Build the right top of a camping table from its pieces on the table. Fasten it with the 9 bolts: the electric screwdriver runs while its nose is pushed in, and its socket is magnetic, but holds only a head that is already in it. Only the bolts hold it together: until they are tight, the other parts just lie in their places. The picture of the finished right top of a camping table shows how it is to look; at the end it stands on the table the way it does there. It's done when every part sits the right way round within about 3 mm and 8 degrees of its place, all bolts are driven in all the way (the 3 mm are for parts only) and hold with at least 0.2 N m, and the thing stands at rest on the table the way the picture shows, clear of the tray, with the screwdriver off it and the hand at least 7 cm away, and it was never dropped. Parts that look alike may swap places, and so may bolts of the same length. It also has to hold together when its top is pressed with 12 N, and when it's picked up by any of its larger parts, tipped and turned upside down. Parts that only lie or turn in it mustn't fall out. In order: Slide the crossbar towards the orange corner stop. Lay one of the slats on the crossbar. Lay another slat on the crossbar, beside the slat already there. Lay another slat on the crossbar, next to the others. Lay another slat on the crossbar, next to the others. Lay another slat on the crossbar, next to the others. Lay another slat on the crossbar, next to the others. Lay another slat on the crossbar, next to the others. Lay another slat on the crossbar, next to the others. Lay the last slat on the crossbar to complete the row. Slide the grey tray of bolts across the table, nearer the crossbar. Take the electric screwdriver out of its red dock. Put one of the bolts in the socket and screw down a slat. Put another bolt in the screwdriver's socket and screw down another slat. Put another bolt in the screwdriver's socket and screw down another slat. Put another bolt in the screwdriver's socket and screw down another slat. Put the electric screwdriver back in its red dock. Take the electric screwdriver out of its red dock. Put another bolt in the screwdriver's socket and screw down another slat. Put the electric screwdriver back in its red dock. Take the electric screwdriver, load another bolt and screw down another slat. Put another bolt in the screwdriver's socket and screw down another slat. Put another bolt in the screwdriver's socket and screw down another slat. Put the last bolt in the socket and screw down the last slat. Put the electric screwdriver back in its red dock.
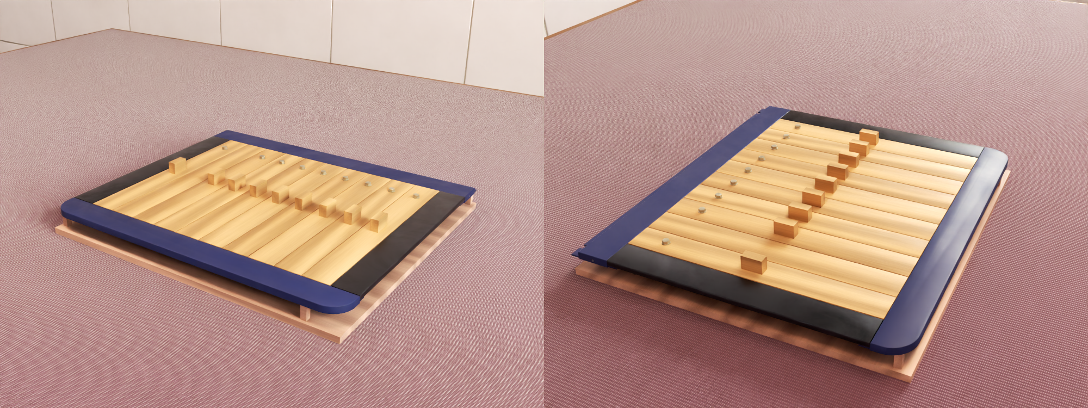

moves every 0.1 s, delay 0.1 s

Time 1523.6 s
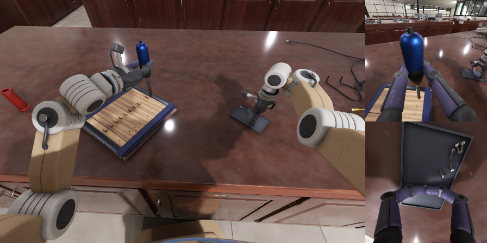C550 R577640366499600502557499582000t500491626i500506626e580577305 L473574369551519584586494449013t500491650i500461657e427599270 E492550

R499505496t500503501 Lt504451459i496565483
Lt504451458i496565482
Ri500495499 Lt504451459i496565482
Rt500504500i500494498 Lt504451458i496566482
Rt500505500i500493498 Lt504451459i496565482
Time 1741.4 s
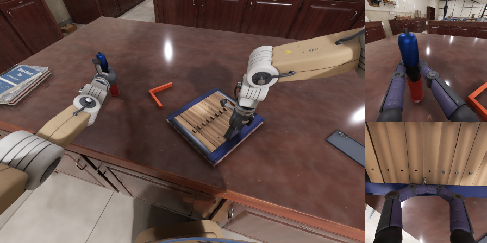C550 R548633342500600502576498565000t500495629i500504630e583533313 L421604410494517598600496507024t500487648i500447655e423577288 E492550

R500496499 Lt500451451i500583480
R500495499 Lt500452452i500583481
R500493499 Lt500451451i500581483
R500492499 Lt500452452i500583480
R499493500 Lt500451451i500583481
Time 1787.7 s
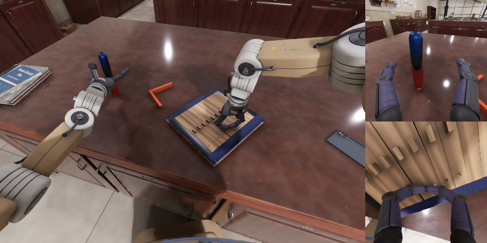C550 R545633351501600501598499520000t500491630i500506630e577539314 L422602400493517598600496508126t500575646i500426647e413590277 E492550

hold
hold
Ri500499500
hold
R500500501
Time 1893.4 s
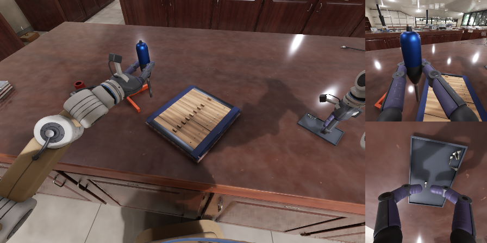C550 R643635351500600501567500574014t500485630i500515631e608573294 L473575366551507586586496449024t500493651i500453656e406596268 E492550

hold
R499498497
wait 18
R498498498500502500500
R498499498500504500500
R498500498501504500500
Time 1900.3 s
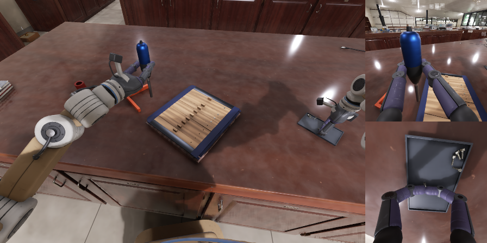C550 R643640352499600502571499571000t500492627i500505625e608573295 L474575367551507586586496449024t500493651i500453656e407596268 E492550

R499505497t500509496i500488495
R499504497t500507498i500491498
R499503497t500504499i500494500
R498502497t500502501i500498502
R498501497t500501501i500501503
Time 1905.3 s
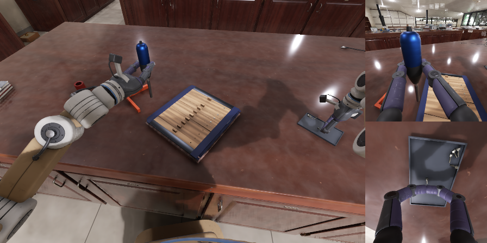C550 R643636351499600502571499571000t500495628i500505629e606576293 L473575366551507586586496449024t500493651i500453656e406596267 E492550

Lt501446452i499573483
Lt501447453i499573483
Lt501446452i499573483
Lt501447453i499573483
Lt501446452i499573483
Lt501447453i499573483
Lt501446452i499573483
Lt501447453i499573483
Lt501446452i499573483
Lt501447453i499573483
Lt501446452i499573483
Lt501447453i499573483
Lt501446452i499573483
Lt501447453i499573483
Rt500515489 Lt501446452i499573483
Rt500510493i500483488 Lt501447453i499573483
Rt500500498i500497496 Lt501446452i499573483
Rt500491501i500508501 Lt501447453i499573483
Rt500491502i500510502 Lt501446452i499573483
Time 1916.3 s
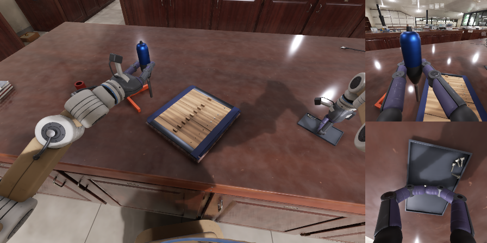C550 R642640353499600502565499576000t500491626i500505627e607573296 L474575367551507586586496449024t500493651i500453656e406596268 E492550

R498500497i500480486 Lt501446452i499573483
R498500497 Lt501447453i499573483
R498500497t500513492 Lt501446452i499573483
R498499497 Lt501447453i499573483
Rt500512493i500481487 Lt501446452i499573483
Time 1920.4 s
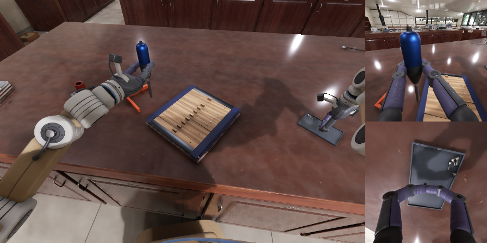C550 R641635353499600502565500576000t500492629i500505630e605575295 L473575366551507586586496449024t500493651i500453656e406596267 E492550

Rt500508495i500487491 Lt501447453i499573483
Rt500506496i500489493 Lt501446452i499573483
Rt500504498i500493496 Lt501447453i499573483
Rt500502499i500495497 Lt501446452i499573483
Lt501447453i499573483
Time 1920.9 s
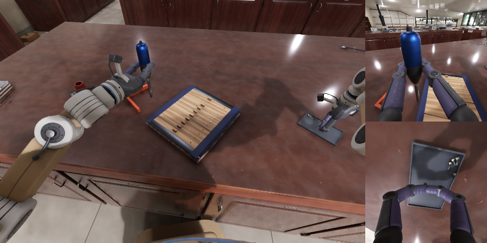C550 R641635353499600502565500576000t500492629i500505630e605575295 L473575366551507586586496449024t500493651i500453656e406596267 E492550

Lt501446452i499573483
Lt501447453i499573483
Lt501446452i499573483
Lt501447453i499573483
Lt501446452i499573483
Lt501447453i499573483
Lt501446452i499573483
Lt501447453i499573483
Lt501446452i499573483
Lt501447453i499573483
Lt501446452i499573483
Lt501447453i499573483
Lt501446452i499573483
Lt501447453i499573483
Lt501446452i499573483
Lt501447453i499573483
Lt501446452i499573483
Lt501447453i499573483
Lt501446452i499573483
Lt501447453i499573483
Lt501446452i499573483
Lt501447453i499573483
Lt501446452i499573483
Lt501447453i499573483
Lt501446452i499573483
Lt501447453i499573483
Lt501446452i499573483
Lt501447453i499573483
Lt501446452i499573483
Lt501447453i499573483
Lt501446452i499573483
Lt501447453i499573483
Lt501446452i499573483
Lt501447453i499573483
Lt501446452i499573483
Lt501447453i499573483
Lt501446452i499573483
Lt501447453i499573483
Lt501446452i499573483
Lt501447453i499573483
Lt501446452i499573483
Lt501447453i499573483
Lt501446452i499573483
Lt501447453i499573483
Lt501446452i499573483
Lt501447453i499573483
Lt501446452i499573483
Lt501447453i499573483
Lt501446452i499573483
Lt501447453i499573483
Lt501446452i499573483
Lt501447453i499573483
Lt501446452i499573483
Lt501447453i499573483
Lt501446452i499573483
Ri500494496 Lt501447453i499573483
Lt501446452i499573483
Lt501447453i499573483
Lt501446452i499573483
Lt501447453i499573483
Lt501446452i499573483
Lt501447453i499573483
Lt501446452i499573483
Lt501447453i499573483
Lt501446452i499573483
Lt501447453i499573483
Lt501446452i499573483
Lt501447453i499573483
Lt501446452i499573483
Lt501447453i499573483
Lt501446452i499573483
Lt501447453i499573483
Lt501446452i499573483
Lt501447453i499573483
Lt501446452i499573483
Lt501447453i499573483
Lt501446452i499573483
Lt501447453i499573483
Lt501446452i499573483
Lt501447453i499573483
Lt501446452i499573483
Lt501447453i499573483
Lt501446452i499573483
Lt501447453i499573483
Lt501446452i499573483
Lt501447453i499573483
Lt501446452i499573483
Lt501447453i499573483
Lt501446452i499573483
Rt500502500 Lt501447453i499573483
R498495498 Lt501446452i499573483
R498493498 Lt501447453i499573483
R496491499501500499500 L499498498t501446452i499573483
R494491500501501499500 Lt501447453i499573483
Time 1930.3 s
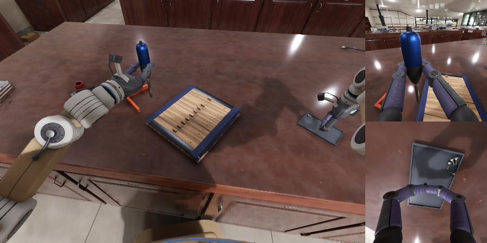C550 R641634353499600502565499576000t500492630i500505630e605575295 L473575366551507586586496449024t500493651i500453656e406596267 E492550

R492490501502502498500 L499498498500499500500t501446452i499573483
R490490503502503498500 L499498498499499500500t501447453i499573483
R487490505503504497500 L500499498t501447452i499573483
R484490507504504497500 L500498498499499499500t501447453i499573483
R482491508505505497500 Lt501447452i499573483
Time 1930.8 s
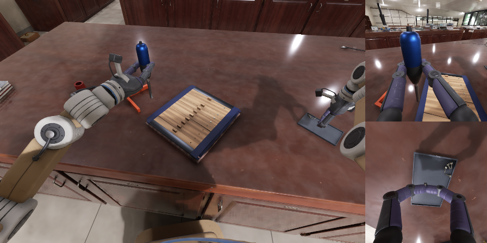C550 R637630355503600505568494573000t500492630i500505630e601580294 L474575366550508586586495450024t500493651i500453656e406596267 E492550

R480493510505506496500 L500498497t501447453i499573483
R479494511506506496500 L500498497500499500500t501447452i499573483
R478493511506505496500 L500499498499499499500t501447453i499573483
R478492511506505496500 L500499498498499499500t501447452i499573483
R476492512506504496500 L500499497498498499500t501447453i499573483
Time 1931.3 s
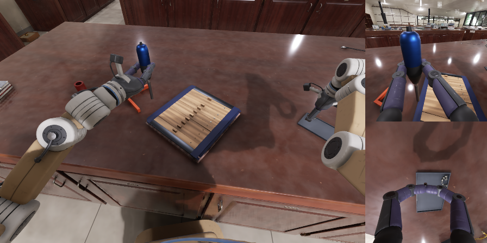C550 R627627362512598515574481565000t500492630i500505630e593588293 L474575366549509587587492452024t500493651i500453656e408597267 E492550

R475491513507504497500 L500498497499498499500t501447452i499573483
R474490512507504497500 L501499497499498499500t501447453i499573483
R472490512506503498500 L501500497498498499500t501447452i499573483
R469490513507503499500 L501500496498498499500t501447453i499573483
R468488513508503500500 L500499496498498499500t501447452i499573483
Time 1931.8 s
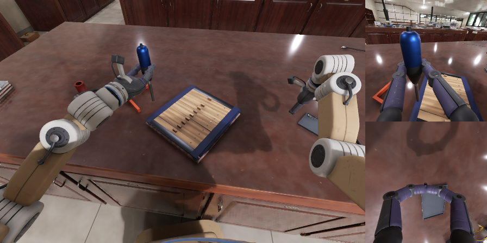C550 R613623369518595525577470557000t500492630i500505630e587591293 L475576365546511588589489455024t500493651i500453656e410598267 E492550

R465488513508502500500 L501499496498498499500t501447453i499573483
R462488513509502501500 L501499497498498499500t501447452i499573483
R460489512509502502500 L501499497498498499500t501447453i499573483
R460489510509502503500 L501499496497497498500t501447452i499573483
R460490509509502504500 L501500496497497498500t501447453i499573483
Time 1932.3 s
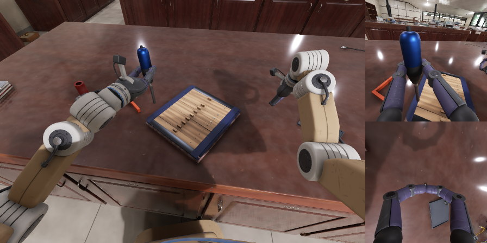C550 R596618376519591537579464549000t500492630i500505630e582592293 L475577364543514589590486459024t500493651i500453656e411599266 E492550

R460492507509502505500 L501500496497497499500t501447452i499573483
R459494506509502506500 L501499496497497499500t501447453i499573483
R460495504510502506500 L502499496497497498500t501447452i499573483
R462495502510501506500 L502500496497497497500t501447453i499573483
R464496500509501506500 L502500495497497498500t501447452i499573483
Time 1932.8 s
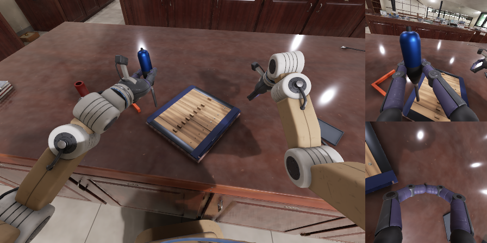C550 R575615381513585551584464539000t500492630i500505630e575596291 L476577362539518590591480465024t500493651i500453656e415600266 E492550

R465497499508501506500 L502500496497497499500t501447453i499573483
R464499497508501506500 L501499496497497499500t501447452i499573483
R464500496508500507500 L501499497498497498500t501447453i499573483
R464500494508499507500 L501499496498497498500t501447452i499573483
R464501493508499507500 L502500496497497499500t501447453i499573483
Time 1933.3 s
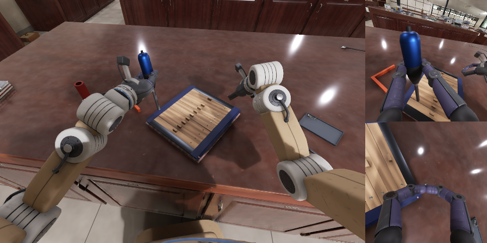C550 R556614381505577563589468533000t500492630i500505630e571600287 L477578361535521591592475471024t500493651i500453656e418601266 E492550

R465501491507499507500 L502499496497498499500t501447452i499573483
R466502490507498507500 L501499497498498499500t501447453i499573483
R465503488507498507500e499507488 L501499497498498499500t501447452i499573483
R466502487507497507500 L501499497498498499500t501447453i499573483
R468502486506496506500 L502499497498498498500t501447452i499573483
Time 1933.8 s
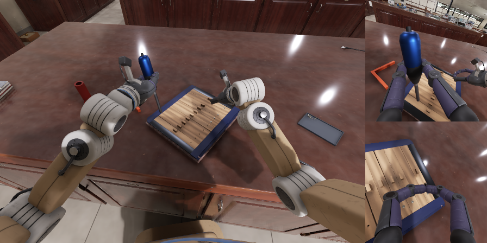C550 R536616376494568573592475531000t500492630i500505630e569605279 L478579359531525591593471476024t500493651i500453656e421601266 E492550

R468503484506495507500 L502500497498497498500t501447453i499574483
R468503484505495507500 L501500497498498499500t501447452i499573483
R466503482505494507500 L501499497498498500500t501447453i499574483
R466503480505493507500 L501498497498498499500t501447452i499573483
R467502479505493507500e494508482 L501499497498498499500t501447453i499573483
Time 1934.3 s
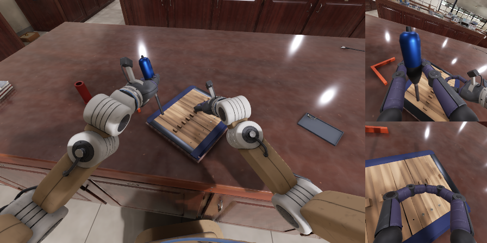C550 R521618370481560578591482536000t500492630i500505630e567608273 L479580359529528592593468480024t500493651i500453656e421600267 E492550

R467502478505492507500 L501499497t501447452i499573483
R468502479504491507500 L501498498499499500500t501447453i499573483
R468502478503491507500 L501498498499499500500t501447452i499573483
R469502477503491507500e495505483 L501498497499499500500t501447453i499573483
R471502477503491507500 L501499497499499499500t501447452i499573483
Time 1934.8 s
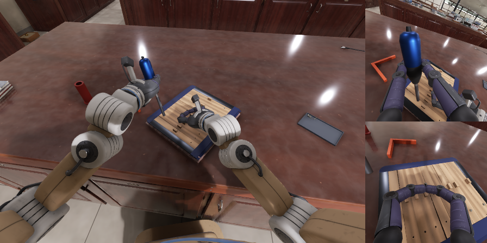C550 R503620359462550578587490548000t500492630i500505630e563612263 L479580358527530591593466484024t500493651i500453656e422600269 E492550

R474503479503491506500 L501499498499499499500t501447453i499573483
R478502482502492506500 L501499498499499500500t501447452i499573483
R481501485502493505500 Lt501447453i499573483
R484500488501494504500 Lt501447452i499573483
R488500490501495503500 L500498498500499500500t501447453i499573483
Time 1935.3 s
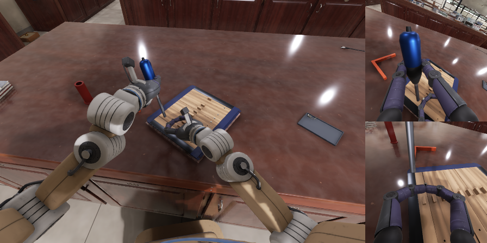C550 R490621350447542574580497560000t500492630i500505630e562613256 L480580358526531591593465486024t500493651i500453656e422599270 E492550

R492499493501497502500 Lt501447452i499573483
R496499496 L501498498500500500500t501447453i499573483
R498499498500499500500 Lt501447452i499573483
R500498499500499500500 Lt501447453i499573483
R500498499 Lt501447452i499573483
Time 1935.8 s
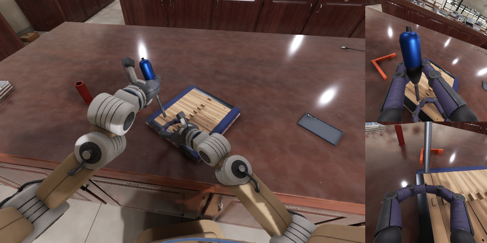C550 R486622347442540571577499564000t500492630i500505630e561614255 L480580358526531591592464486024t500493651i500453656e422599270 E492550

Lt501447453i499573483
Lt501447452i499573483
Lt501447453i499573483
Lt501447452i499573483
Lt501447453i499573483
Lt501447452i499573483
Lt501447453i499573483 B500499495
Lt501447452i499573483 B499495482
Lt501447453i499573483 B498490464
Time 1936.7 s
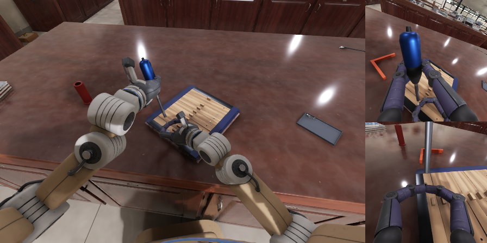C550 R486622347442540571577498564000t500492630i500505630e562614256 L480580358526531591592464486024t500493651i500453656e422599269 E492550

Lt501447452i499573483 B497486448
Lt501447453i499573483 B497484440
Lt501447452i499573483 B497484439
Lt501447453i499573483 B497485445
Lt501447452i499573483 B498489459
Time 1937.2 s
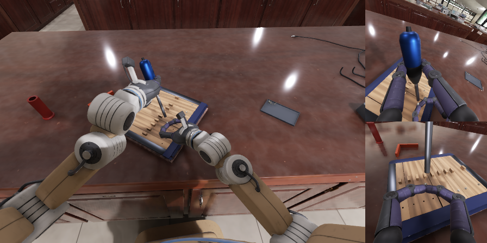C550 R486622347442540571577499564000t500493630i500505630e560614257 L480580357526531591592465486024t500493651i500453656e420599268 E492550

L499498498t501447453i499573483 B499494478
Lt501447452i499573483
Lt501447453i499573483
Lt501447452i499573483
Lt501447453i499573483
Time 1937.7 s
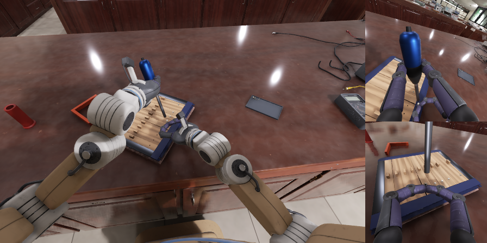C550 R486622347442540571577499564000t500493630i500505630e562614256 L480581358526531591592464486024t500493651i500453656e422599270 E492550

Lt501447452i499573483
Lt501447453i499573483
Lt501447452i499573483
Lt501447453i499573483
Lt501447452i499573483
Lt501447453i499573483
Lt501447452i499573483
Lt501447453i499573483
Lt501447452i499573483
Lt501447453i499573483
Lt501447452i499573483
Lt501447453i499573483
Lt501447452i499573483
Lt501447453i499573483
Lt501447452i499573483
Lt501447453i499573483
Lt501447452i499573483
Lt501447453i499573483
Lt501447452i499573483
Lt501447453i499573483
Lt501447452i499573483
Lt501447453i499573483
Lt501447452i499573483
Lt501447453i499573483
Lt501447452i499573483
Lt501447453i499573483
Lt501447452i499573483
Lt501447453i499573483
Lt501447452i499573483
Lt501447453i499573483
Lt501447452i499573483
Lt501447453i499573483
Lt501447452i499573483
Lt501447453i499573483
Lt501447452i499573483
Lt501447453i499573483
Lt501447452i499573483
Lt501447453i499573483
Lt501447452i499573483
Lt501447453i499573483
Lt501447452i499573483
Lt501447453i499573483
Lt501447452i499573483
Lt501447453i499573483
Lt501447452i499573483
Lt501447453i499573483
Lt501447452i499573483
Lt501447453i499573483
Lt501447452i499573483
Lt501447453i499573483
Lt501447452i499573483
R500499499 L501499498t501447453i499573483
R500500499 L502500498t501447452i499573483
R501501499 L503502498500500501500t501447453i499573483
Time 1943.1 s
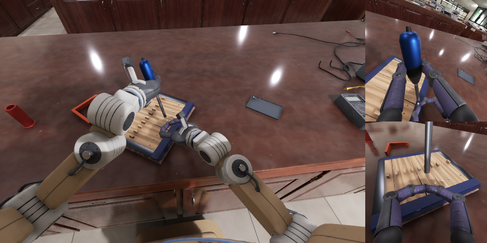C550 R486622347442540571577499564000t500493630i500505630e562614255 L480581357526531591592464486024t500493651i500453656e422599270 E492550

R501502500 L504504499t501447452i499573483
R501504500 L504506499500501501500t501447453i499573483
R501506500 L504508498499501501500t501447452i499573483
R502508499 L504510498t501447453i499573483
R502509500500500501500 L503510498500500501500t501447452i499573483
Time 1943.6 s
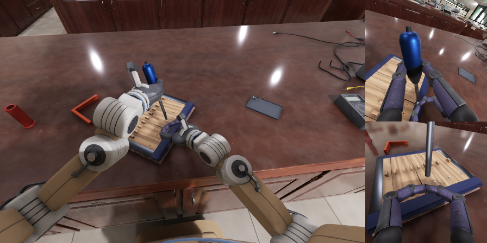C550 R486624347442540571577499564000t500493630i500505630e562614255 L481584357526532591593465486024t500493651i500453656e423599269 E492550

R501510500 L502511498t501447453i499573483
R501510500 L501510499500500501500t501447452i499573483
R501509499 L501509499t501447453i499573483
R501507499 L501507498t501447452i499573483
R500506499 L500505498t501447453i499573483
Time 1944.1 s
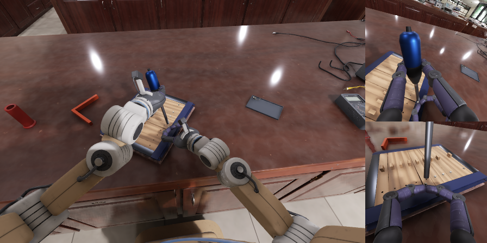C550 R487630348441540571577499564000t500493630i500505630e563614254 L482591358526533591593467486024t500493651i500453656e422601267 E492550

R500504499 L500503498t501447452i499573483
R500502499 L500501499t501447453i499573483
R500501499 Lt501447452i499573483
Lt501447453i499573483
Lt501447452i499573483
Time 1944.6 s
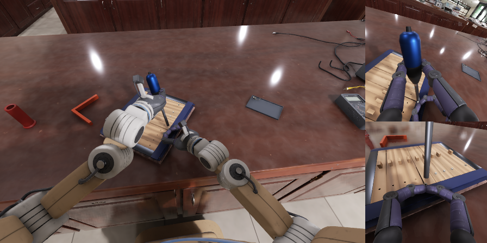C550 R487632348441540571577499564000t500493630i500505630e563614254 L482593357526533591593467486024t500493651i500453656e422602266 E492550

Lt501447453i499573483
Lt501447452i499573483
Lt501447453i499573483
Lt501447452i499573483
Lt501447453i499573483
Lt501447452i499573483
Lt501447453i499573483
Lt501447452i499573483
L500499498t501447453i499573483
Lt501447452i499573483
Lt501447453i499573483
Lt501447452i499573483
Lt501447453i499573483
Lt501447452i499573483
Lt501447453i499573483
Lt501447452i499573483
Lt501447453i499573483
Lt501447452i499573483
Lt501447453i499573483
Lt501447452i499573483
Lt501447453i499573483
Lt501447452i499573483
Lt501447453i499573483
Lt501447452i499573483
Lt501447453i499573483
Lt501447452i499573483
Lt501447453i499573483
Rt500502499 Lt501447452i499573483
Lt501447453i499573483
Lt501447452i499573483
Lt501447453i499573483
Lt501447452i499573483
Lt501447453i499573483
Lt501447452i499573483
Lt501447453i499573483
Lt501447452i499573483
Lt501447453i499573483
Lt501447452i499573483
Lt501447453i499573483
Lt501447452i499573483
Lt501447453i499573483
Lt501447452i499573483
Lt501447453i499573483
Lt501447452i499573483
Lt501447453i499573483
Lt501447452i499573483
Lt501447453i499573483
Lt501447452i499573483
Lt501447453i499573483
Lt501447452i499573483
Lt501447453i499573483
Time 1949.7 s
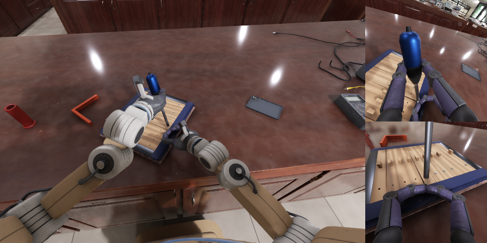C550 R487632348441540571577499564000t500493630i500504630e563614254 L482593357526533591593467486020t500492650i500455656e422602266 E492550

Ri500496498 Lt501448452i499571483
Lt501449453i499571483
Lt502448452i499571483
Rt500503498 Lt501449453i499571483
Lt502448452i499571483
Lt502449453i499571483
Lt502448452i499571483
Lt502449453i499571483
Lt502448453i499571483
Lt502449453i499571483
Lt502448453i499571483
Lt502449454i499571483
Lt502448453i499571483
Lt502449454i499571483
Lt502448453i499571483
Lt502449454i499571483
Lt502448453i499571483
Lt502449454i499571483
L500499498t502448453i499571483
L500500497t502449454i499571483e497499501
L500501497t502448453i499571483
L500501497t502449454i499571483
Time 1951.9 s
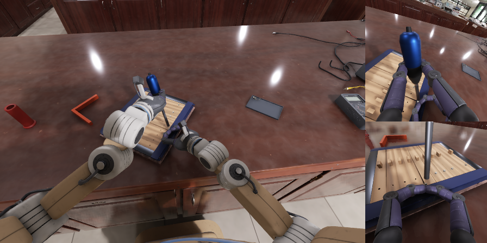C550 R487632348441540571577499564000t500493630i500504630e563614254 L482594357526533591593467486020t500492650i500455656e422602266 E492550

R500498499 Lt502448453i499571483
L500499497t502449454i499571483
Lt502448453i499571483
Lt502449454i499571483
Lt502448453i499571483
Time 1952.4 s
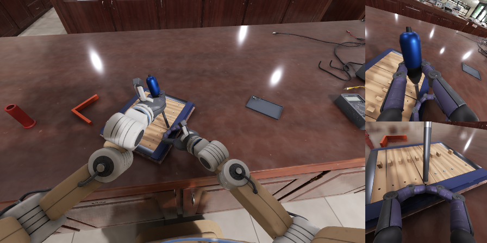C550 R487632348441540571577499564000t500493630i500504630e563614254 L482594356526533591593467486020t500492650i500455656e421602266 E492550

Lt502449454i499571483
Lt502448453i499571483
Lt502449454i498571483
Lt502448453i498571483
Lt502449454i498571483
Lt502449453i498571483
Lt502449454i498571483
Lt502449453i498571483
Lt502449454i498571483
Lt502449454i498571483
Lt502449454i498571483
Lt502449454i498571483
Lt502449455i498571483
Lt502449454i498571483
Lt502449455i498571483
Lt502449454i498571483
Lt502449455i498571483
Lt502449454i498571483
Lt502449455i498571483
L500499499t502449454i498571483
Lt502449455i498571483
L500500498t502449454i498571483
L501500498t502449455i498571483
L501500498t502449454i498571483
L501500498t502449455i498571483
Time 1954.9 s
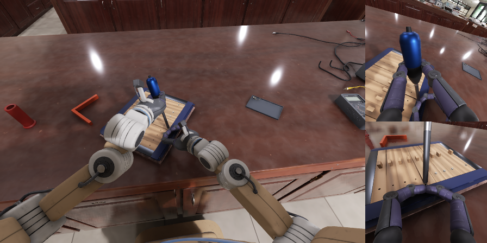C550 R487632348441540571577499564000t500493630i500504630e563614254 L482595356526533591593467486020t500492650i500455656e421602265 E492550

L501501498t502449454i498571483
L501502498t502449455i498571483
L502502497t502449454i498571483
L502502497t502449455i498571483
Rt500502499 L501503497t502449454i498571483
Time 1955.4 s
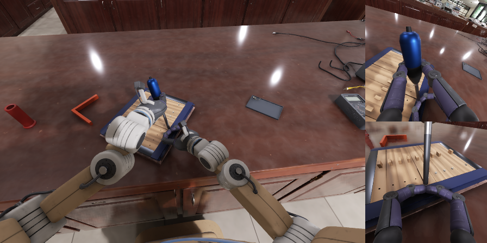C550 R487632348442540571577499564000t500493630i500504630e563614254 L483596356526532591593467485020t500492650i500455656e421602265 E492550

L501503497t502449455i498571483
L501504497t502449455i498571483
L502504497t502449455i498571483
Lt502449455i498571483
L501503497t502449456i498571483
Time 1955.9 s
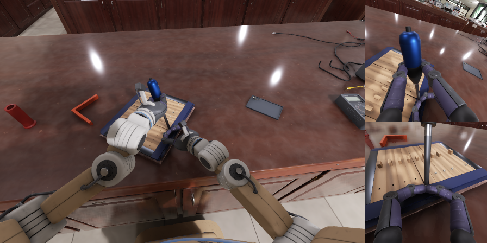C550 R487632348442540571577499564000t500493630i500504630e563614254 L483597356526532591593467485020t500492650i500455656e421603265 E492550

Lt502449455i498571483
Lt502449456i498570483
L500500498t502449455i498570483
L500497499t502449456i498570483
Lt502449455i498570483
Lt502449455i498570483
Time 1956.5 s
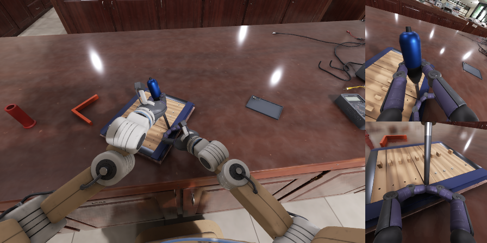C550 R487632348441540571577499564000t500493630i500504630e563614254 L483596356526533591593467485020t500492650i500455656e421602265 E492550

Lt502449455i498570483
Lt502449455i498570483
Lt502449455i498570483
Lt502449455i498570483
Lt502449455i498570483
Lt502449455i498570483
Lt502449455i498570483
Lt502449455i498570483
L500500498t502449455i498570483
L500498499t502449455i498570483
L499495500t502449455i498570483
L499492500t502449455i498570483
